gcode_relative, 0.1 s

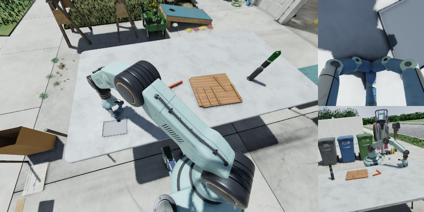R 387 405 2, -33 0 -95, -48 86 16, 0, tips 0 -7 133, 7 4 132, -8 5 133. Base. Head -14 62. Camera 41 194 650, 46 -11 -88, -24 -97 0

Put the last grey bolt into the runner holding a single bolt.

G91 G1 X0.1 Y0.1 Z1.2 A0.0 B0.0 C0.0 S0.0
